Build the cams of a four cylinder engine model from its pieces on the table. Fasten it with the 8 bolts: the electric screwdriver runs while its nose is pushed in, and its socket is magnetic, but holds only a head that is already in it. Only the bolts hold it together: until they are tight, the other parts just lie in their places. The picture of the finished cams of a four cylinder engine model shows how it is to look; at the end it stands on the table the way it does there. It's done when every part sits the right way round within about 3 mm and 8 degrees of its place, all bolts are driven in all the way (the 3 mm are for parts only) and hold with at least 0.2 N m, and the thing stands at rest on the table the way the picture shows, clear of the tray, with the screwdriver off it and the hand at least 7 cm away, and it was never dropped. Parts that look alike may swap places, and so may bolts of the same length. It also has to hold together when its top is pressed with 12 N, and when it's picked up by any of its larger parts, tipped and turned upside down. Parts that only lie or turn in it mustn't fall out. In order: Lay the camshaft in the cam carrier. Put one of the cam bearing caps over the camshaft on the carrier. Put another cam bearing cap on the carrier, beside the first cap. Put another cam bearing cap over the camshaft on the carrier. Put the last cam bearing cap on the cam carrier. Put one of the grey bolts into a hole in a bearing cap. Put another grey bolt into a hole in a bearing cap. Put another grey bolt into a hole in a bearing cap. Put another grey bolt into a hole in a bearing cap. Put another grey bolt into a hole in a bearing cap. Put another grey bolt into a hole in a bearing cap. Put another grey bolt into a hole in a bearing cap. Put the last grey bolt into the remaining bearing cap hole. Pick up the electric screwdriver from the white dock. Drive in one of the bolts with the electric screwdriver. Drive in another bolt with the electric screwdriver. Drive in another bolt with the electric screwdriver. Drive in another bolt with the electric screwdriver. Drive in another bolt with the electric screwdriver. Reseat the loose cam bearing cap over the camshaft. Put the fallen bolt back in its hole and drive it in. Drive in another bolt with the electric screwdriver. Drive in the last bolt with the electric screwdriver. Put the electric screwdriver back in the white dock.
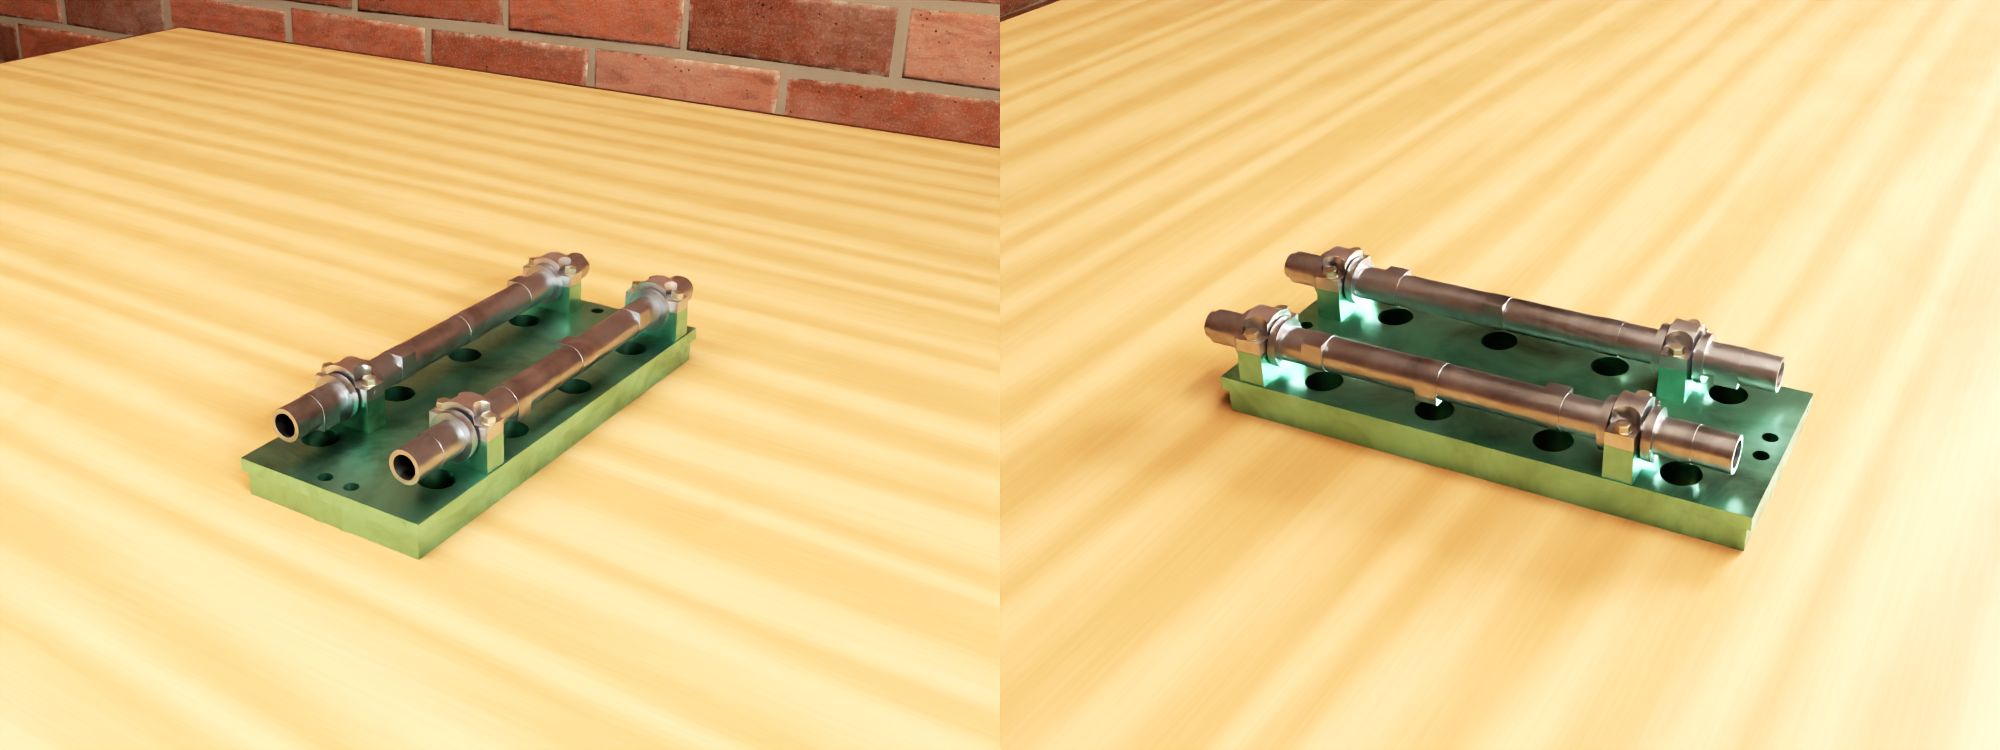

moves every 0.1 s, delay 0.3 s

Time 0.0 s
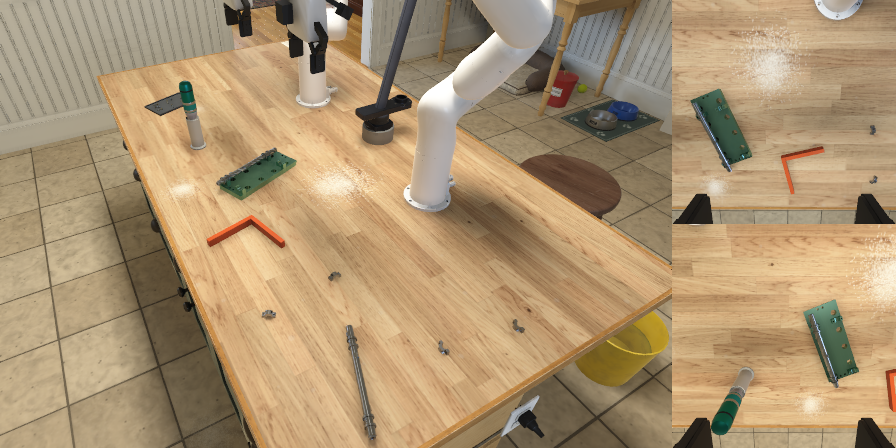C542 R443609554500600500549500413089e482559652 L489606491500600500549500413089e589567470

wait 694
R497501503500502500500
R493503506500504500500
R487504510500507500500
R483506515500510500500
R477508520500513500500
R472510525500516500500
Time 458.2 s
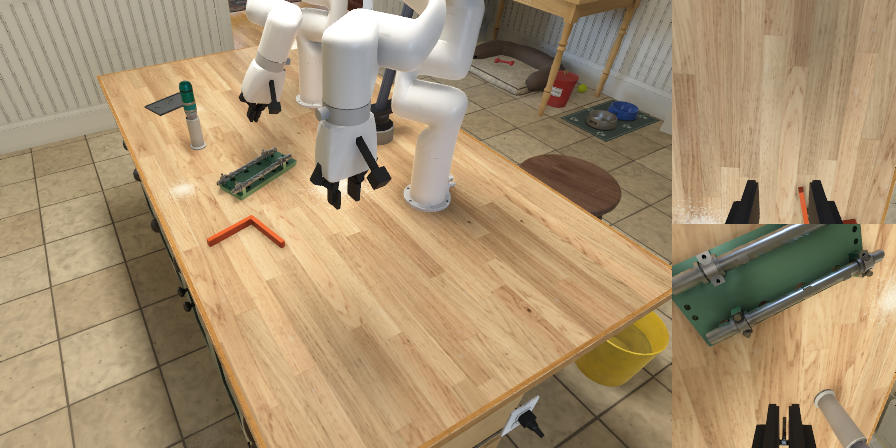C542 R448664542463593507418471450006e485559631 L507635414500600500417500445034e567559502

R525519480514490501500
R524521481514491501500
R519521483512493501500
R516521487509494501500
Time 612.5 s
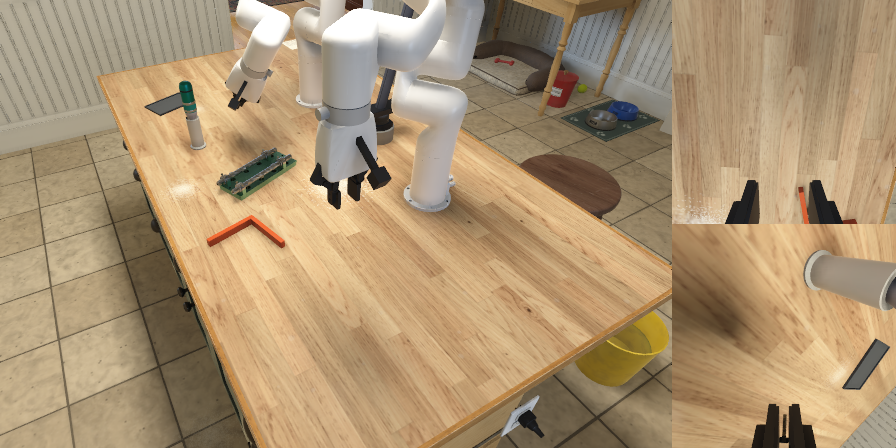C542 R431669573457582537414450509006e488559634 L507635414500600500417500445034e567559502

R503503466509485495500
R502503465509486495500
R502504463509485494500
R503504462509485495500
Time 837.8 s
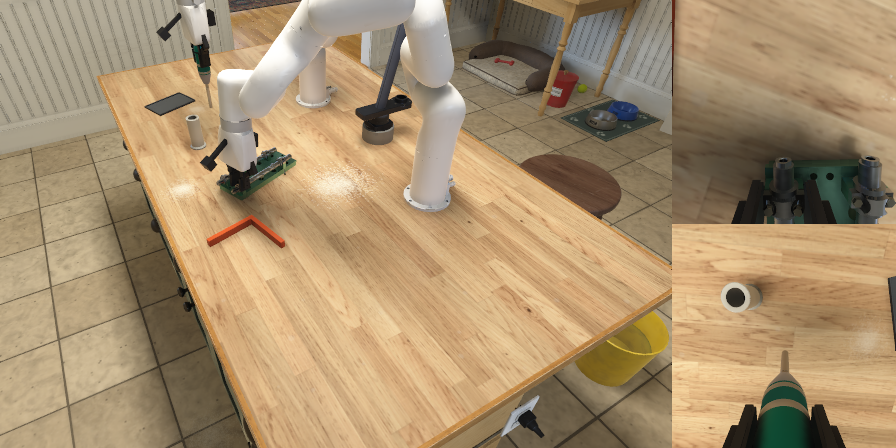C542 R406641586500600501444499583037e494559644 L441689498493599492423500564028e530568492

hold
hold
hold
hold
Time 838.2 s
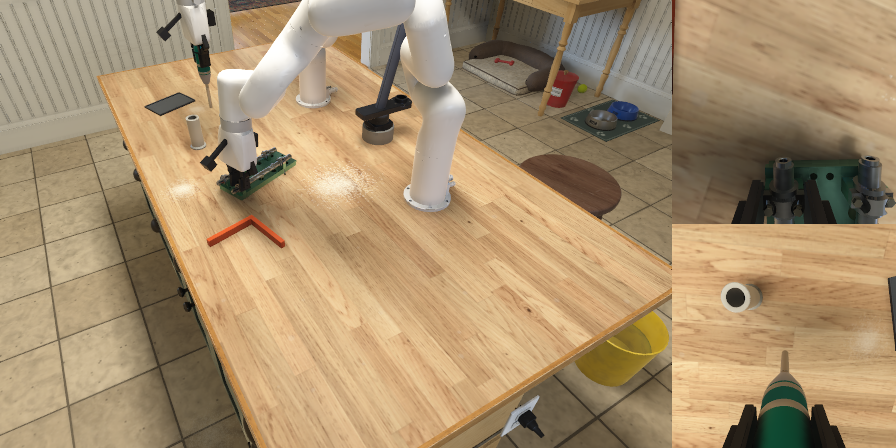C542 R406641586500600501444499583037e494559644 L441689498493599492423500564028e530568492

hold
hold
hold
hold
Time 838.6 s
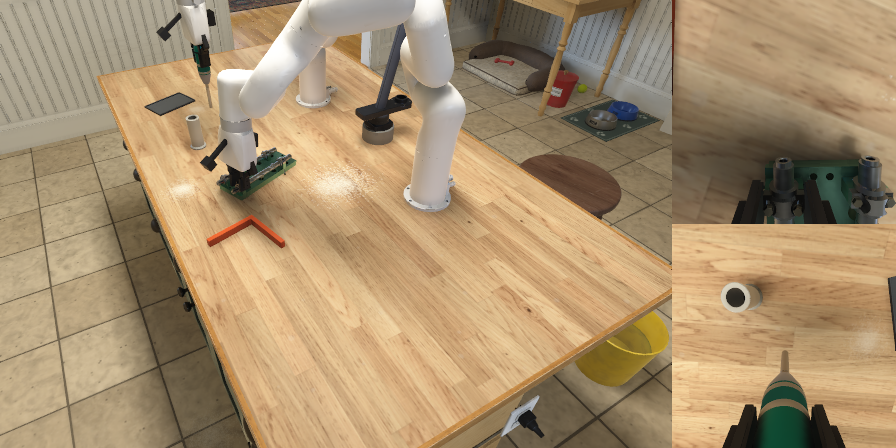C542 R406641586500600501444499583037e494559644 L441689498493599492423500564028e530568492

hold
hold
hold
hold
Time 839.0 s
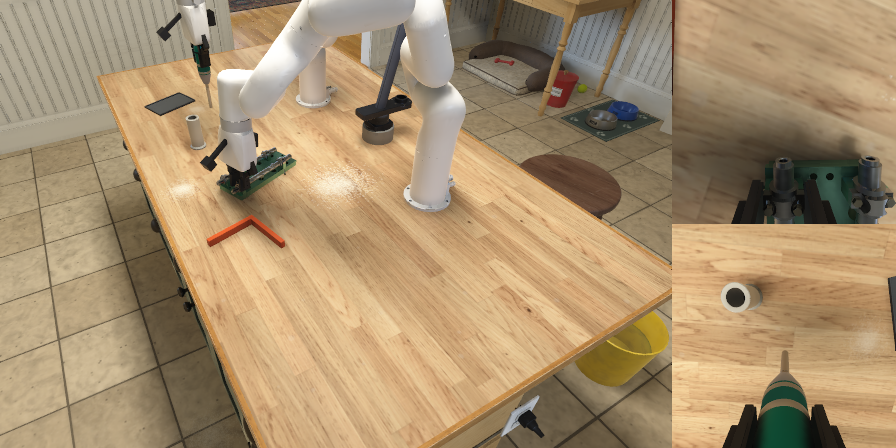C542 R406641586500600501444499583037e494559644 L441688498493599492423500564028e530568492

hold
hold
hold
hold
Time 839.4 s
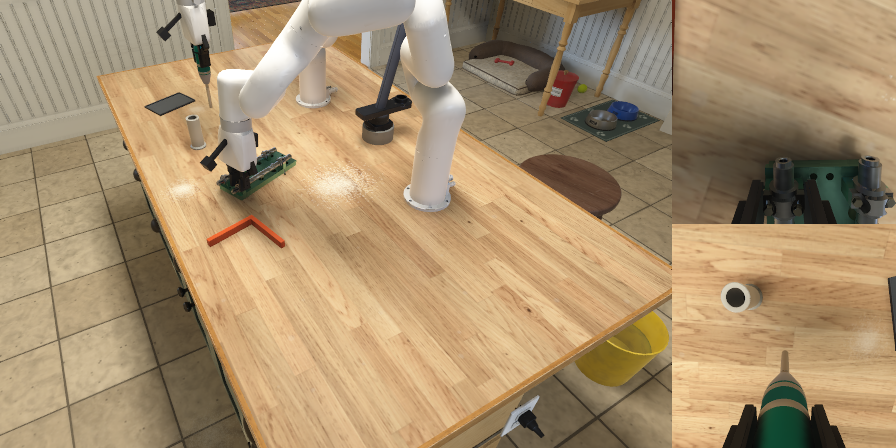C542 R406641586500600501444499583037e494559644 L441688498493599492423500564028e530568492

hold
hold
hold
hold
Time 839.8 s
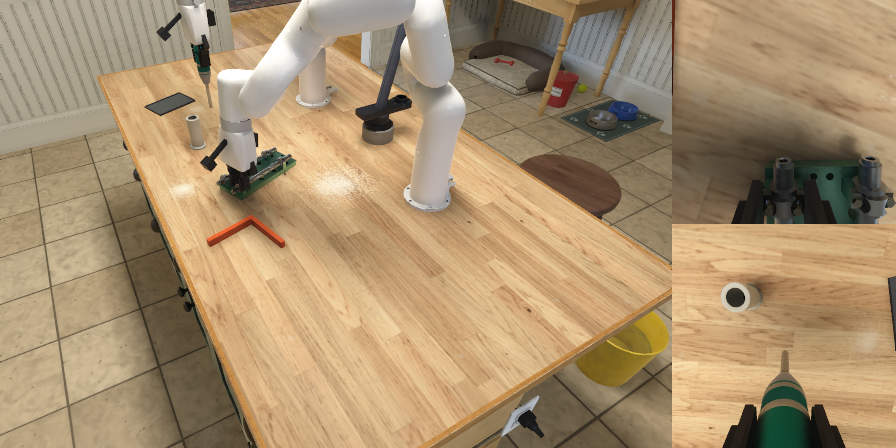C542 R406641586500600501444499583037e494559644 L441688498493599492423500564028e530568492

hold
hold
hold
hold
hold
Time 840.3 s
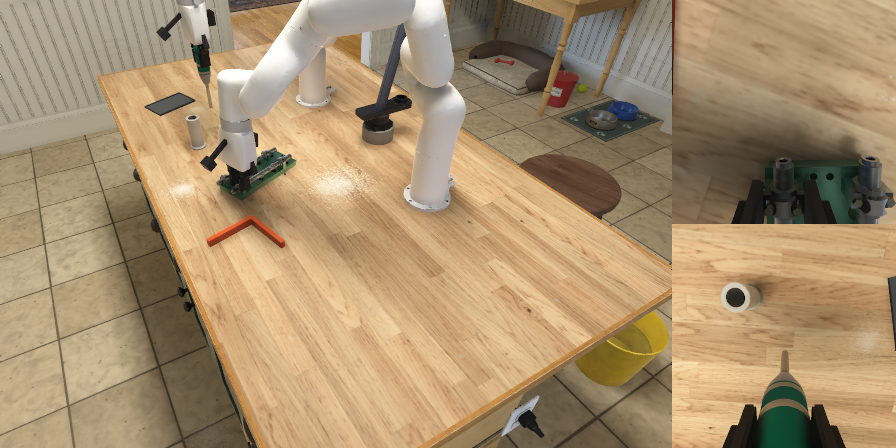C542 R406641586500600501444499583037e494559644 L441688498493599492423500564028e530568492

hold
hold
hold
hold
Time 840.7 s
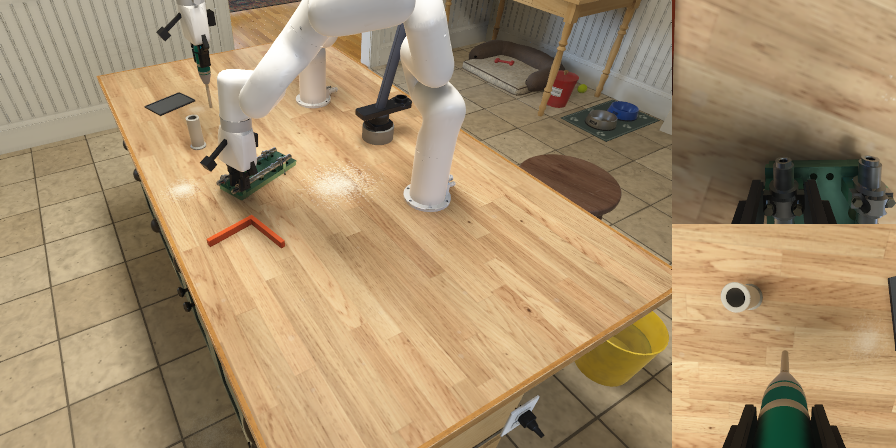C542 R406641586500600501444499583037e494559644 L441689498493599492423500564028e530568492

hold
hold
hold
hold
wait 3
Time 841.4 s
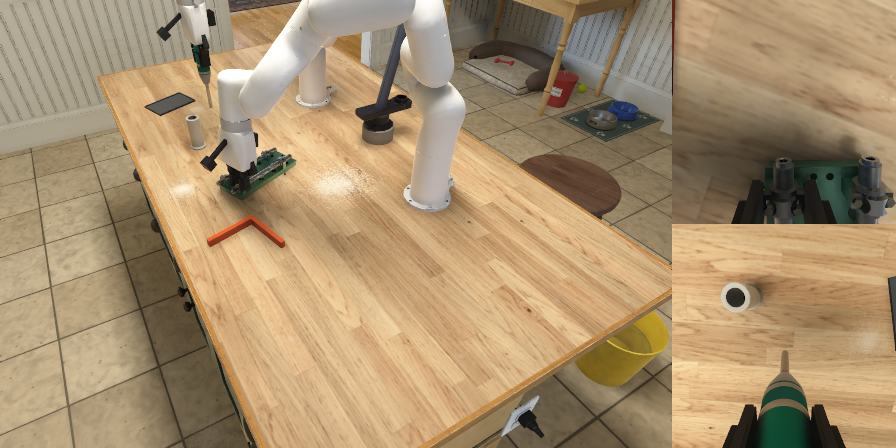C542 R406641586500600501444499583037e494559644 L441689498493599492423500564028e530568492

hold
hold
hold
hold
hold
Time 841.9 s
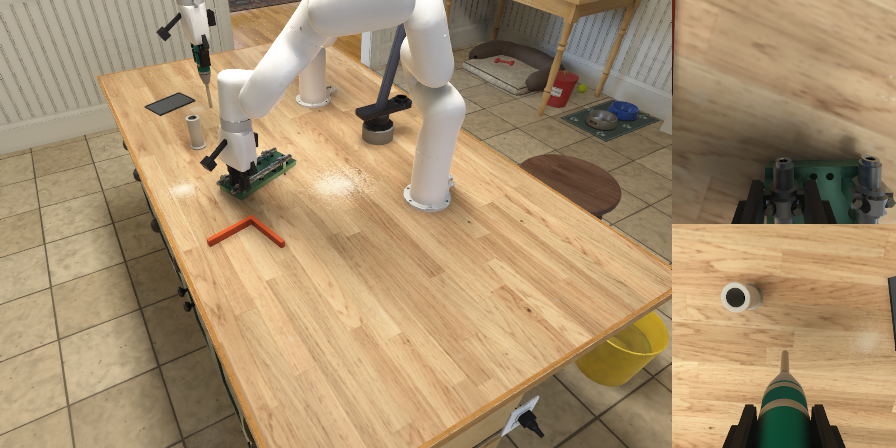C542 R406641586500600501444499583037e494559644 L441689498493599492423500564028e530568492

L500500501500500500514
L500500501500500500506
hold
L500500500
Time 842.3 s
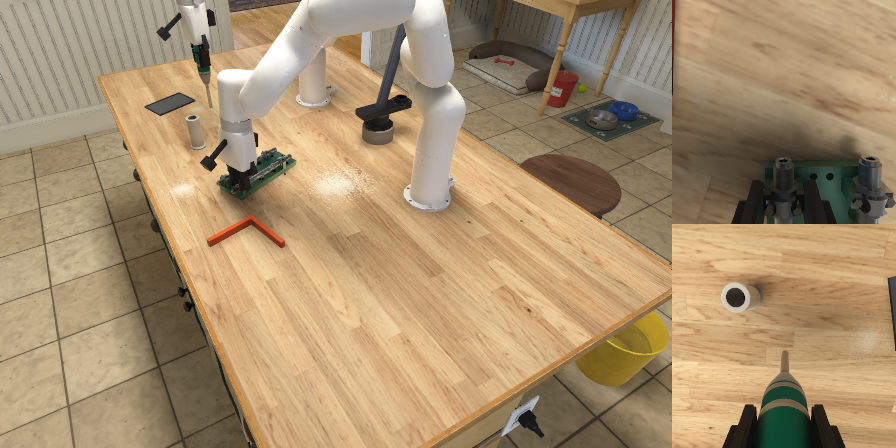C542 R406641586500600501444499583037e494559644 L441689498493599492423500564028e530568492

hold
hold
hold
hold
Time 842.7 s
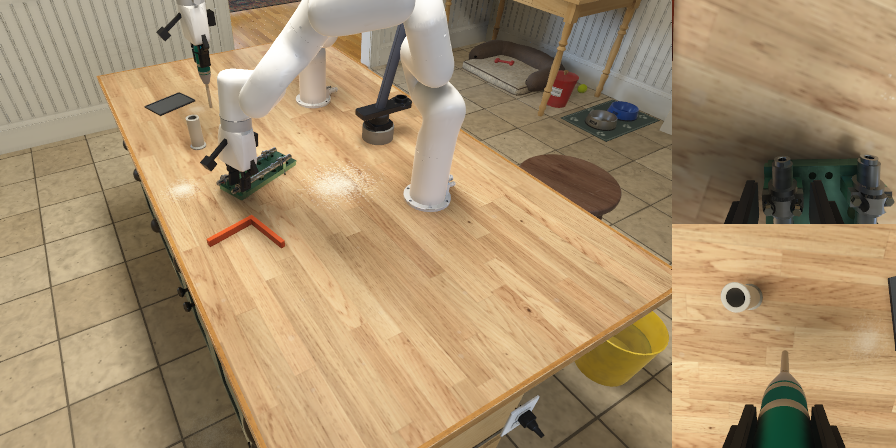C542 R406641586500600501444499583037e494559644 L441688498493599492423500564033e530568492

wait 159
L500498500
L500495500
L500492501
L502490501501498500503
L503489502501496500503
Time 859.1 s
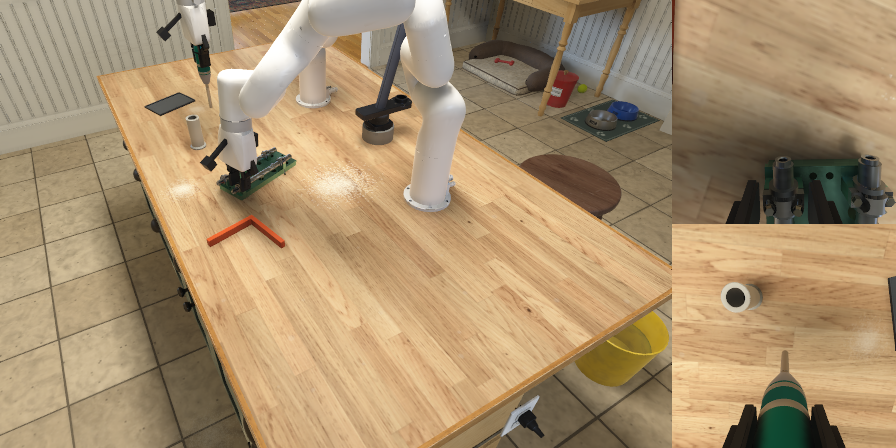C542 R406641586500600501444499583037e494559644 L441688498493599492423500564034e530567492

L505490503501494501497
L508491506502490502500
L509494506503487502491
L511496506503485502500
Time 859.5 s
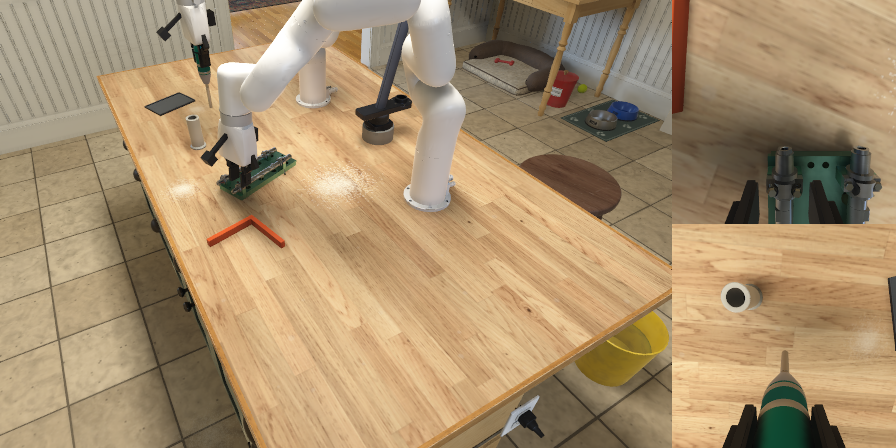C542 R406641586500600501444499583037e494559644 L442684498493600493421499561037e533566492

L512497506504484503496
L512497507504484503500
L513498508504483502500
L512498509505483502497
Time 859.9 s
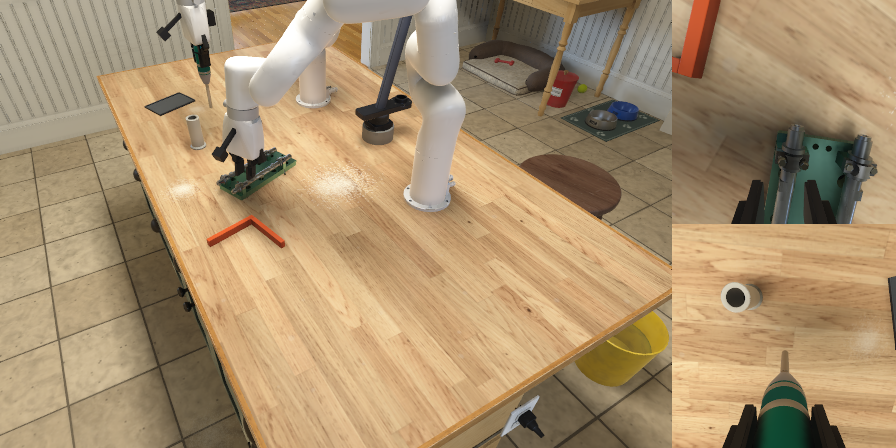C542 R406641586500600501444499583037e494559644 L446681501491600495411495546028e538564494

L512498508505484502494
L513498508505484502500
L513498508505483502500
L513498507505483501497
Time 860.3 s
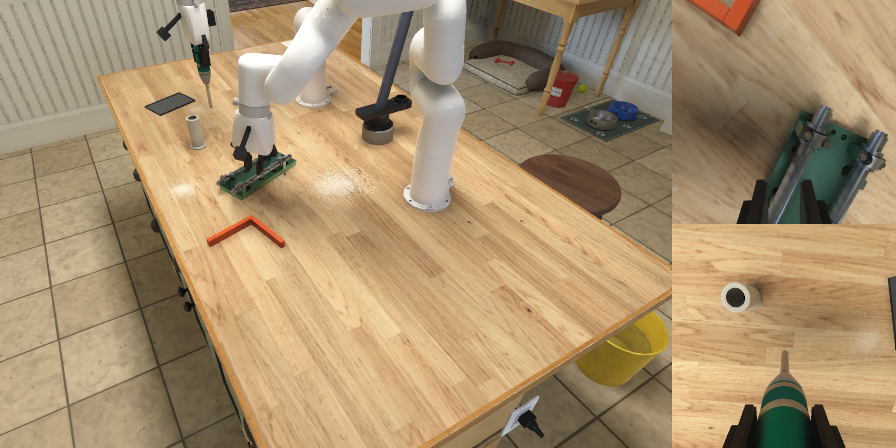C542 R406641586500600501444499583037e494559644 L451680504488599499403489521020e544561495

L512497507505483501494
L512497508505484500500
L512498508505484500500
L512498508505484501500
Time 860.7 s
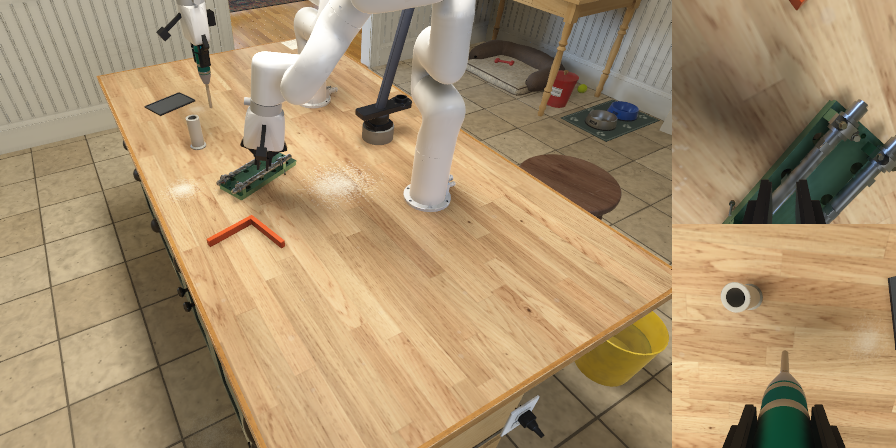C542 R406641586500600501444499583037e494559644 L457679507485599503401486494014e550560497

L513498507506483500497
L512498508506484500500
L512498508506484500500
L513498507506484499500
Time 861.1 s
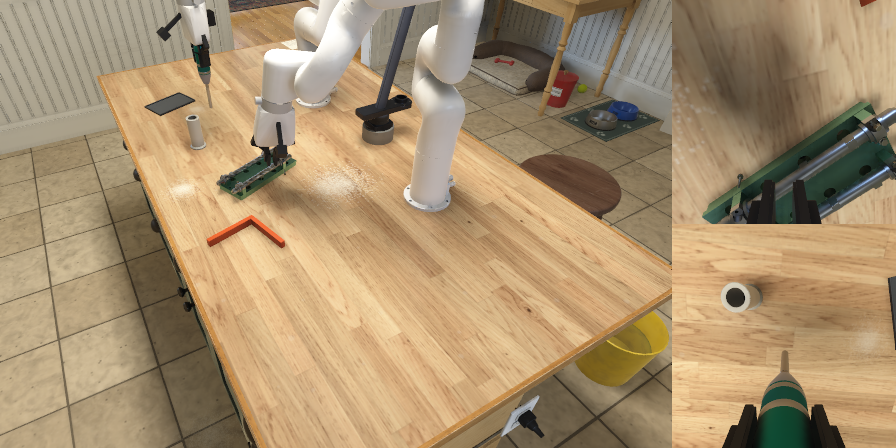C542 R406641586500600501444499583037e494559644 L462678510484598506405486472012e557559498

L512497507506483499500
L512499508506484499500
L511501508505486499500
L509504507505487499500
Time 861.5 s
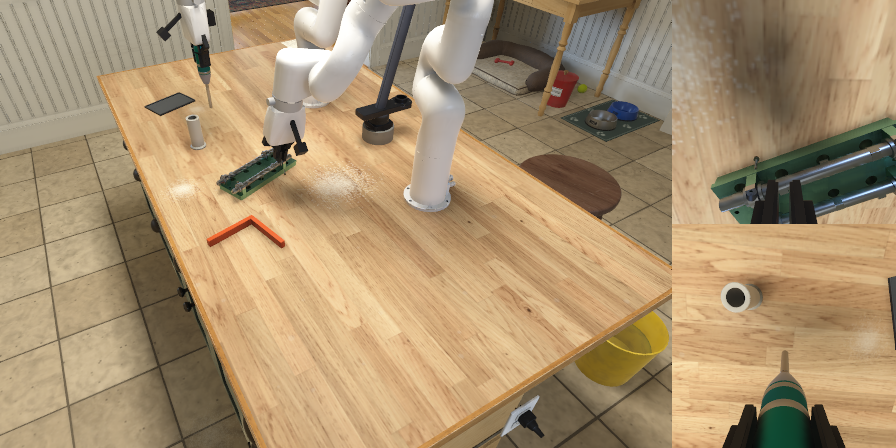C542 R406641586500600501444499583037e494559644 L468677514482598511417491445008e563558499

L506506505504490499500
L505509503503493499500
L503509503502495500500
L501509502
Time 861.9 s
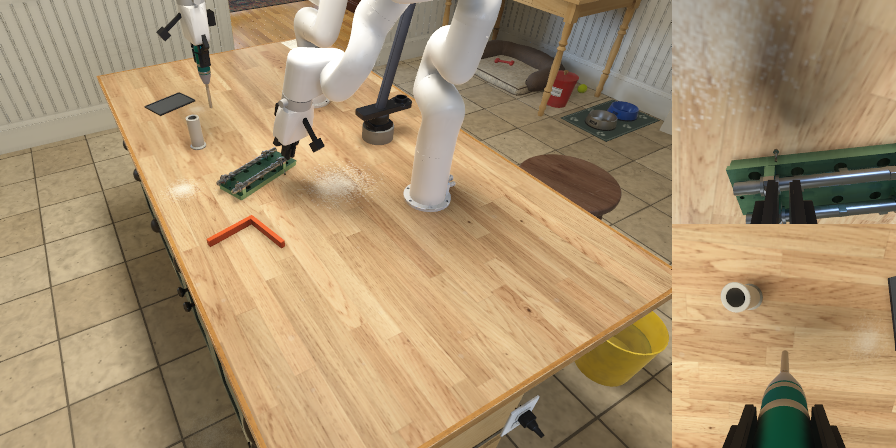C542 R406641586500600501444499583037e494559644 L472677517480597515432497427008e567558500

L499506501500500500500
L500503500
L499500500
hold
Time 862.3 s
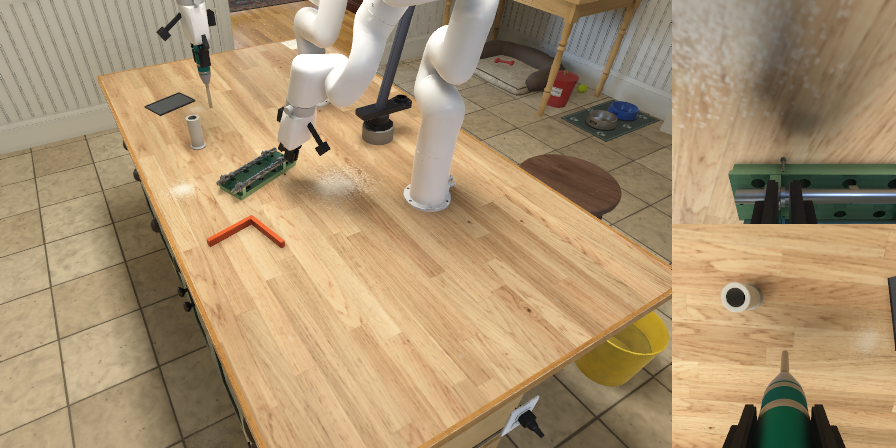C542 R406641586500600501444499583037e494559644 L474681518479596516438500422008e565558500

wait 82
L500502500
L499504501
L498507502
L497508502
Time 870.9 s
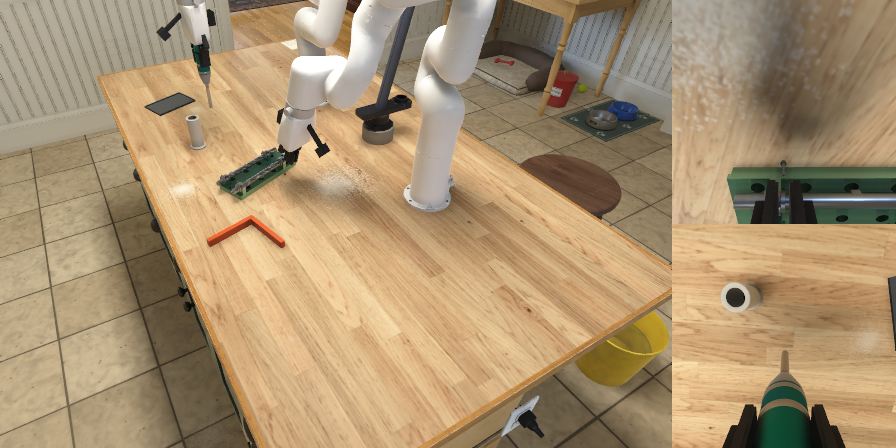C542 R406641586500600501444499583037e494559644 L474682518480597516437500422008e564558500

L498511502
L498513503
L497513503
L496512503
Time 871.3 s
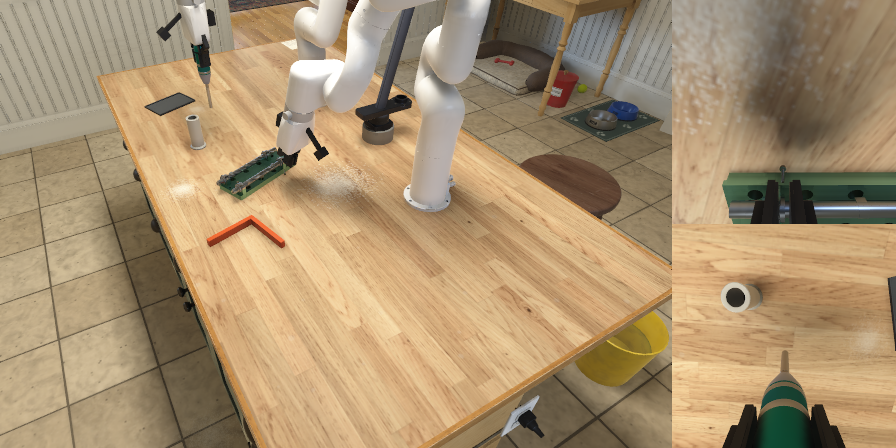C542 R406641586500600501444499583037e494559644 L473685519480597516437500422008e560559499

L497511502
L498509502
L498508502
L499507502
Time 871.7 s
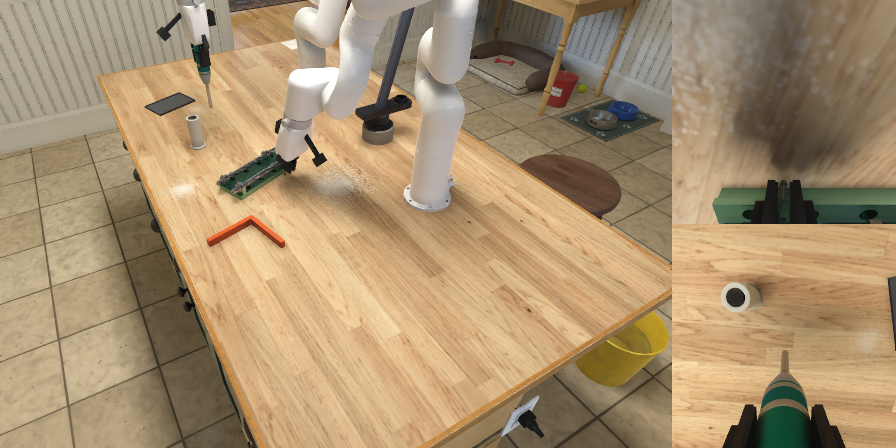C542 R406641586500600501444499583037e494559644 L472691520480597516437500422008e552560499

L499505501
L499504501
hold
L500501500
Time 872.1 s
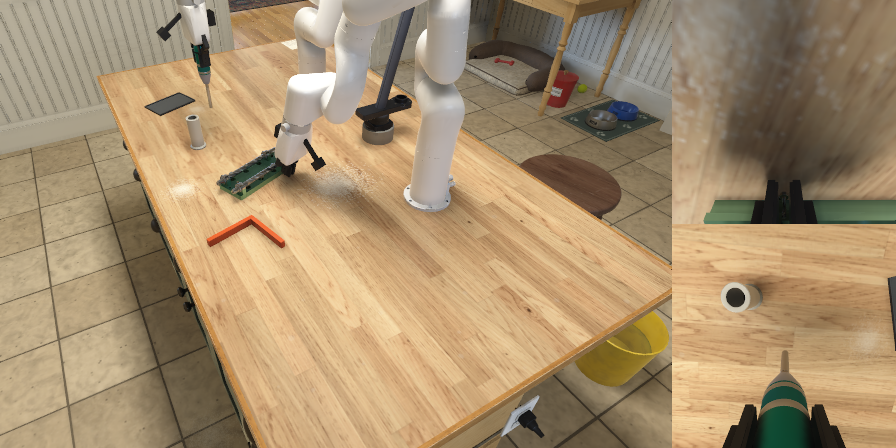C542 R406641586500600501444499583037e494559644 L471694521480597516437500422008e547561499

L500501499500500500493
hold
hold
hold
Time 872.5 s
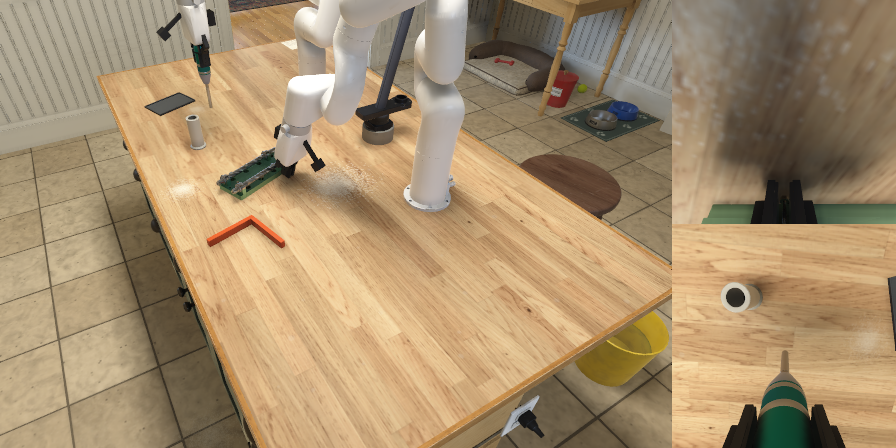C542 R406641586500600501444499583037e494559644 L471695521480597516437500422008e545561499

hold
hold
hold
hold
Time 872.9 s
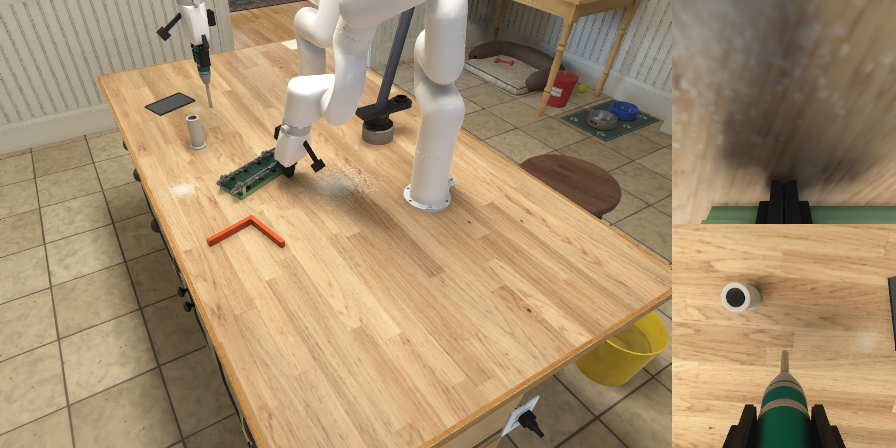C542 R406641586500600501444499583037e494559644 L471695521480597516437500422002e545561499

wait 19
L500498500
L501497500
L501494499
L502491498
L502489497499501499500
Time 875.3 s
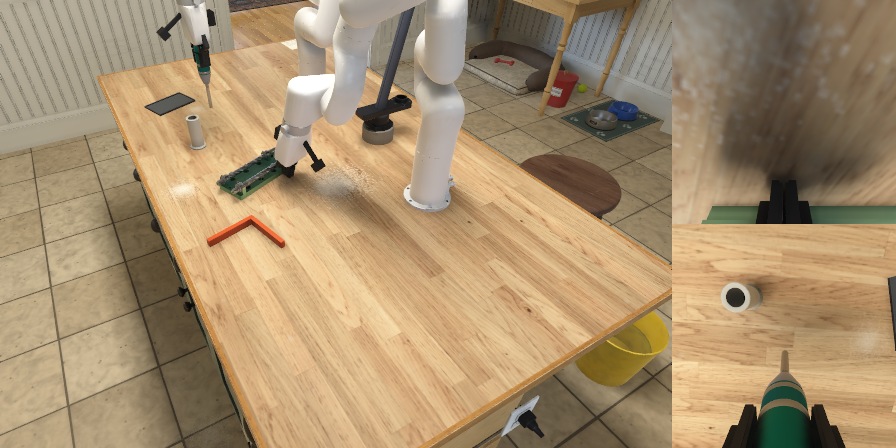C542 R406641586500600501444499583037e494559644 L471695521480597516437500422002e546561499

L503489495497502498500
L502490494494504496500
L503493492492505494500
L502495490490506493500
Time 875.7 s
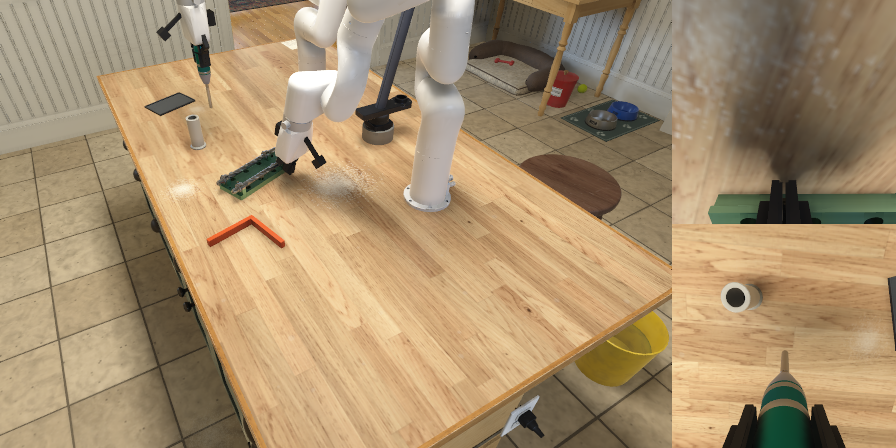C542 R406641586500600501444499583037e494559644 L472692520480597516437500422002e550560499

L502498489488507492500
L501499487487508491500
L501499486487509490500
L500499486487509490500
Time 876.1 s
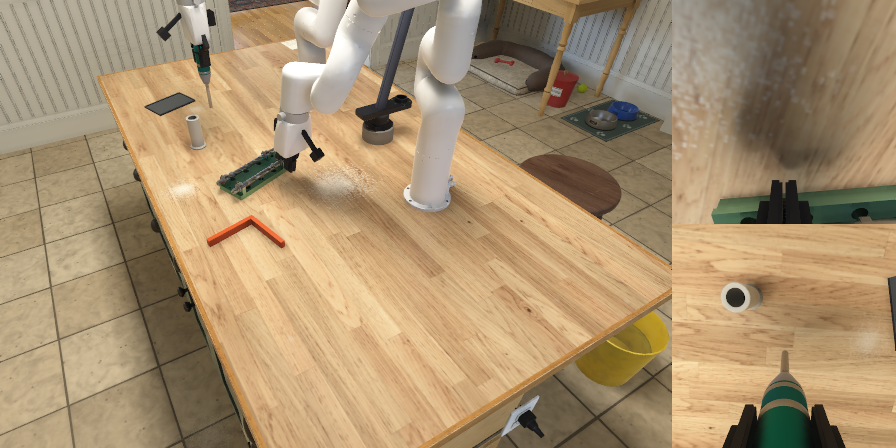C542 R406641586500600501444499583037e494559644 L473688517488599505431496428002e554559499

L501499487487509490500
L502500488487509490500
L501499487488510490500
L501499486488511490500
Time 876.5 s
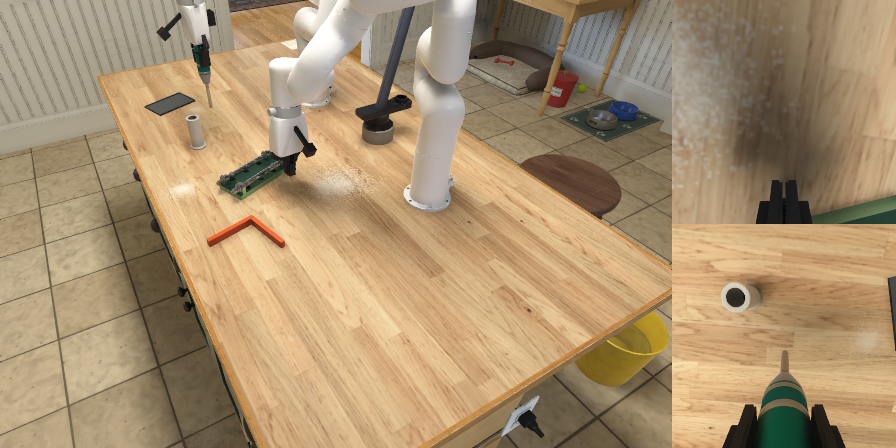C542 R406641586500600501444499583037e494559644 L473688511501599486422492438002e550560498

L501499486488511491500
L502500485488511492500
L501500484488512493500
L501500484488512494500
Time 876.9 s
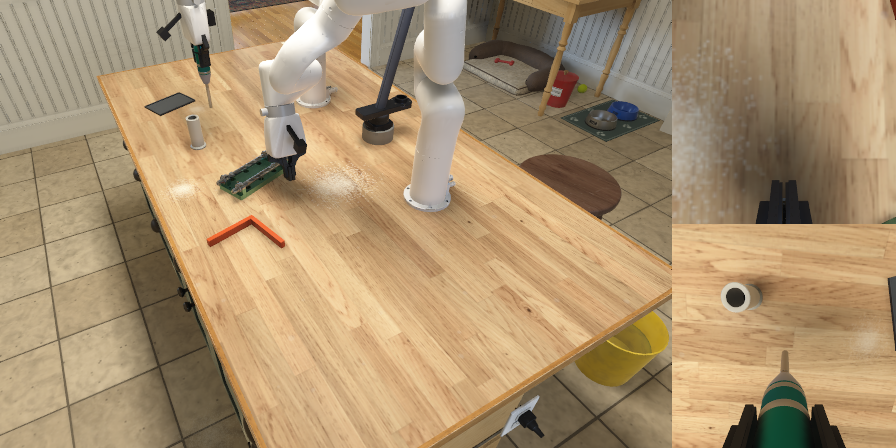C542 R406641586500600501444499583037e494559644 L473687504511594467412494452002e544562498

L500499485488513495500
L501499484487513495500
L501500484487512496500
L501501485487512497500
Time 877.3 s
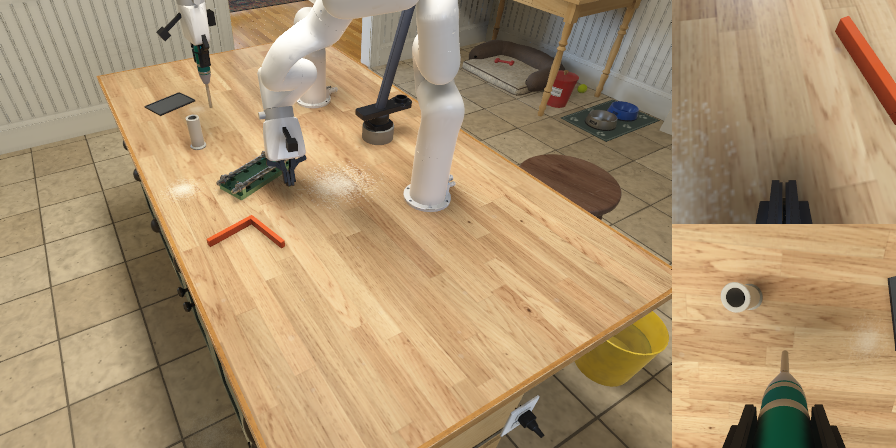C542 R406641586500600501444499583037e494559644 L474687498514586451406496467002e539563499

L501501486487511497500
L501504488488510498500
L500506491491508499500
L501509494493506498500
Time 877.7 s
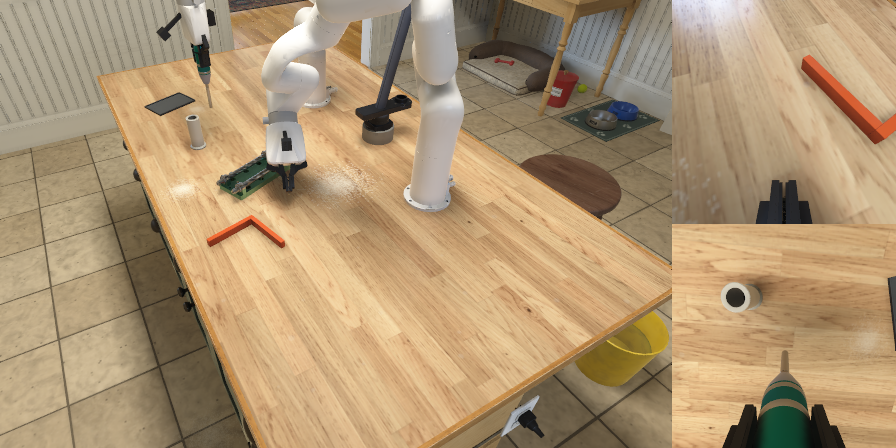C542 R406641586500600501444499583037e494559644 L474687490507573432401498488002e536565501

L500509497496503499500
L501509497498501500500
L500507500
L501505501
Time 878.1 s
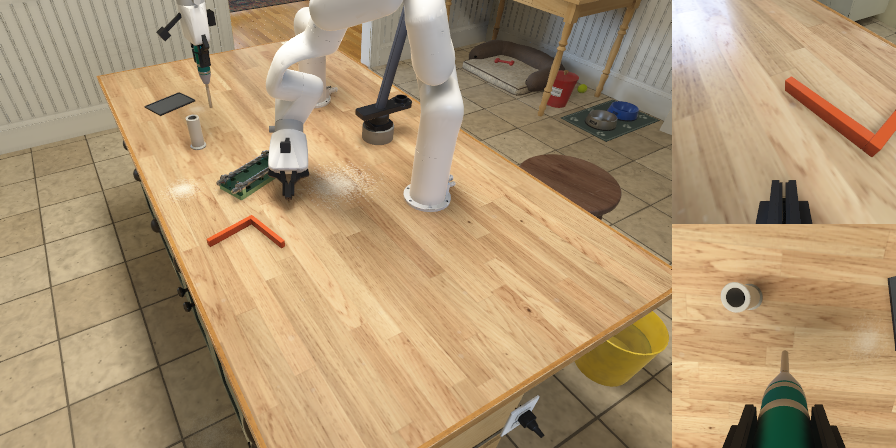C542 R406641586500600501444499583037e494559644 L474689486500562422400500500002e531567502

L500502500
hold
hold
hold
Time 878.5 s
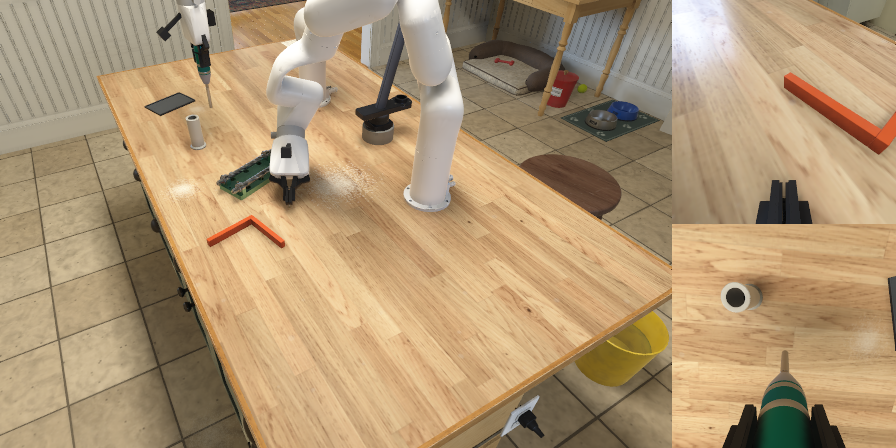C542 R406641586500600501444499583037e494559644 L474692485499560420400500501002e528569503

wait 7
L500501500
L500502500
L500503500
L500503500
L500502500
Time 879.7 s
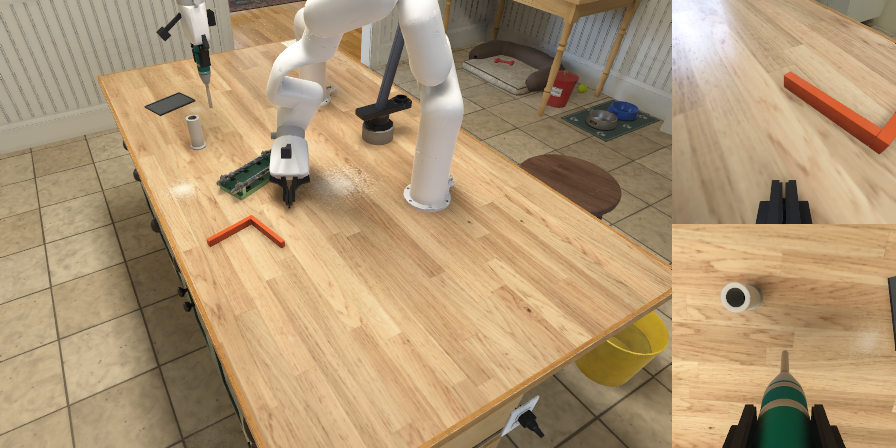C542 R406641586500600501444499583037e494559644 L474693485499561420400500501002e528569503

L500502500
hold
L500502500
L500500500
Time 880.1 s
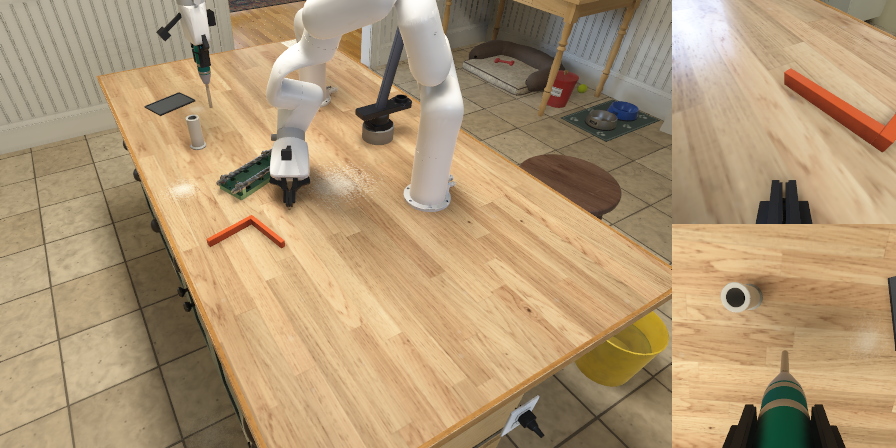C542 R406641586500600501444499583037e494559644 L474694485499561420400500501002e527569503

hold
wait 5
L500500500500500500514
L500500500500500500503
hold
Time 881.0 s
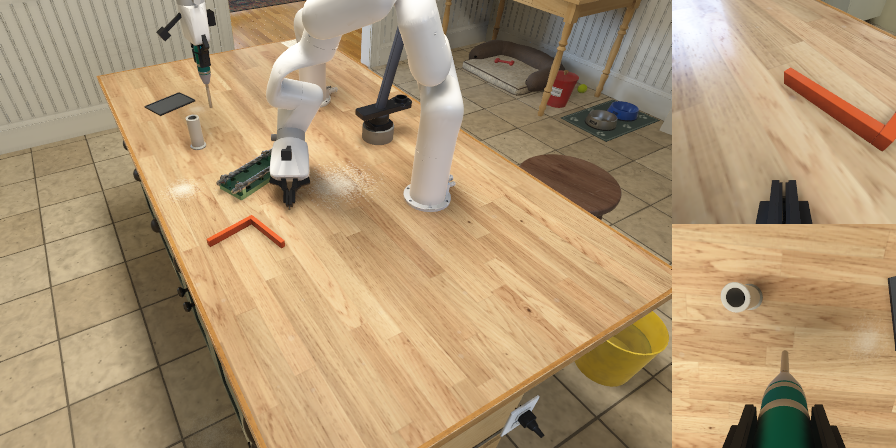C542 R406641586500600501444499583037e494559644 L474694485499561420400500501002e527569503

hold
hold
hold
hold
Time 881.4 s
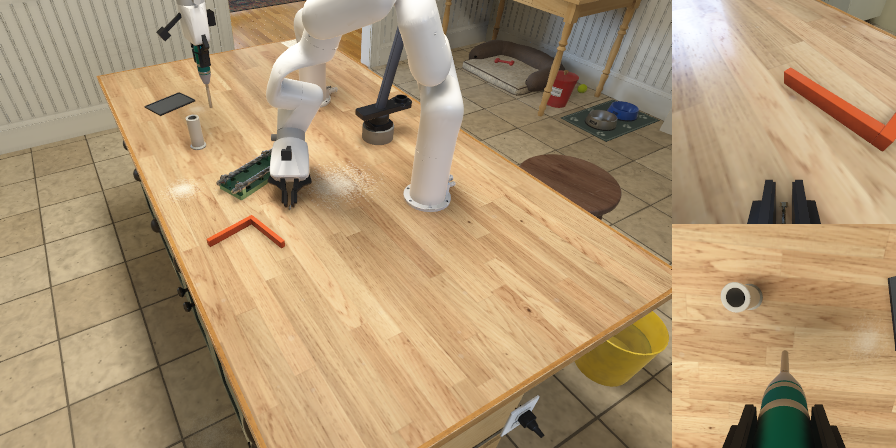C542 R406641586500600501444499583037e494559644 L474694485499561420400500501007e527569503

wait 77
L500499500
L500497501
L500495502500500499500
L500493504500501498500
L500491504502502497500
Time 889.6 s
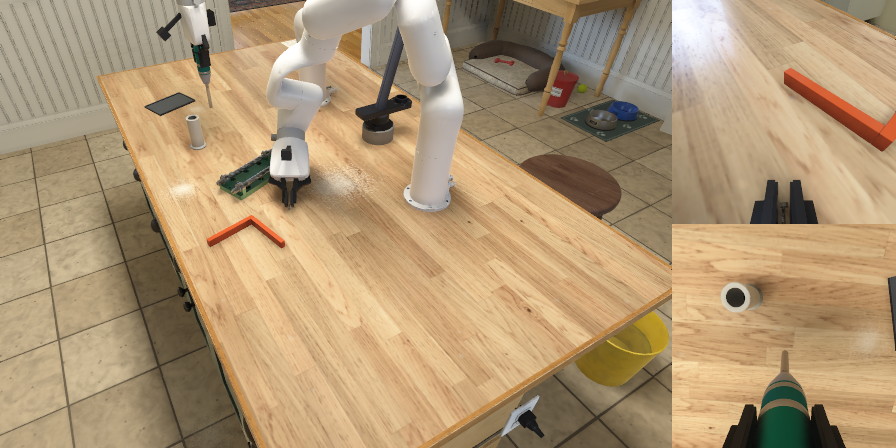C542 R406641586500600501444499583037e494559644 L474694485499561420400500501008e527569503

L500491504503503496500
L500493501504505493500
L501495501506507491500
L500496499508508489500
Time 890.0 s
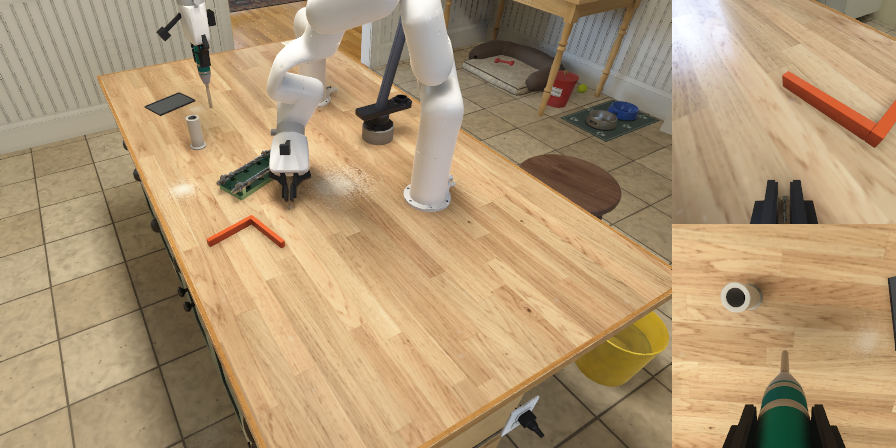C542 R406641586500600501444499583037e494559644 L474690486500562422400503503008e530568503

L500499499509509488500
L499499498509510488500
L500499498509511488500
L501499498509511489500
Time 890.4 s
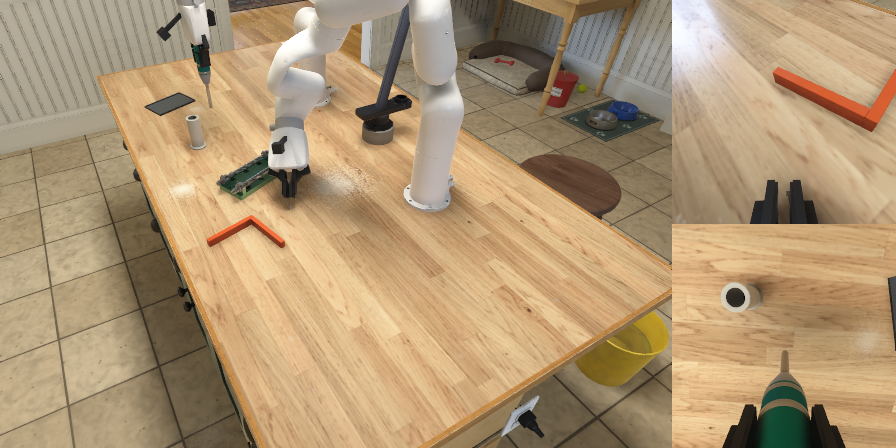C542 R406641586500600501444499583037e494559644 L474689487501569428403517515008e535565501

L500499497510511490500
L500499498510511490500
L500499498509512490500
L500499498509513491500
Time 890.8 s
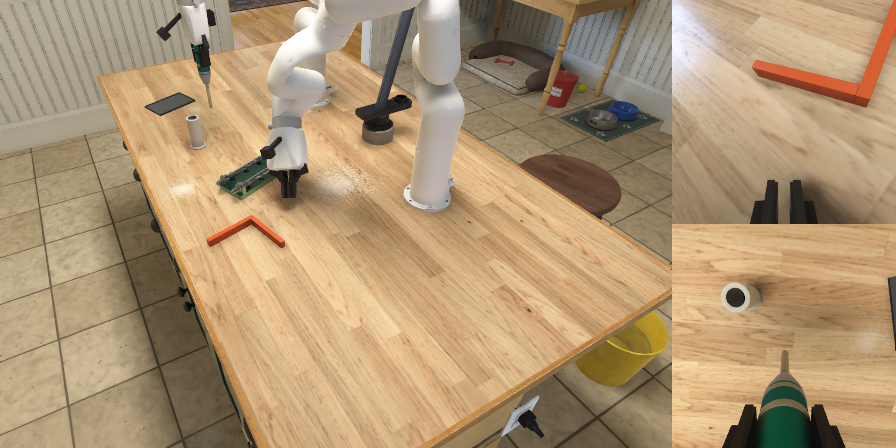C542 R406641586500600501444499583037e494559644 L474688486503578438411531534008e540563498

L500499497510513491500
L500499498510513492500
L500499498510513492500
L500499498510513492500
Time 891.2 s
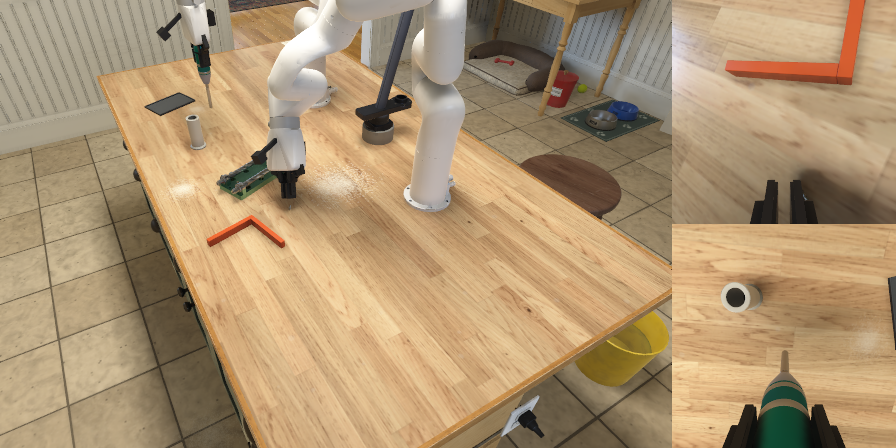C542 R406641586500600501444499583037e494559644 L474688485504586448425537555008e544561497

L500499498510513493500
L500499498510514494500
L500499498510514494500
L501500498510515495500
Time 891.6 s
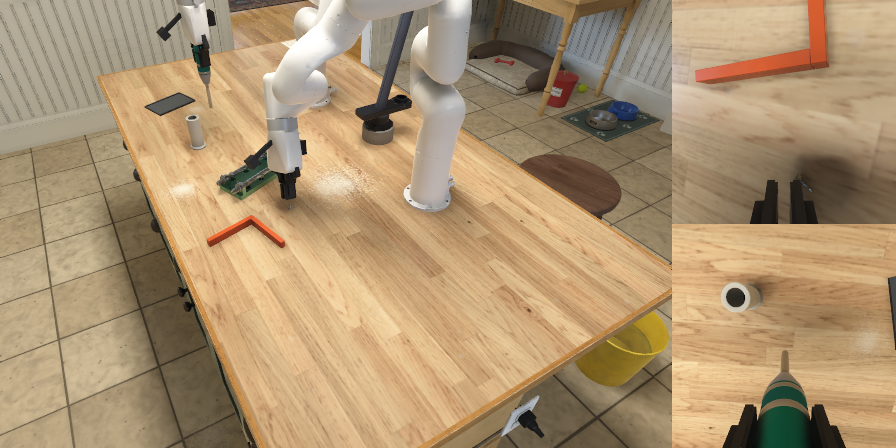C542 R406641586500600501444499583037e494559644 L474687484506592461443535574008e547561496

L500499498510515496505
L500499498510515496500
L499498499510515496500
L500499498510515497500
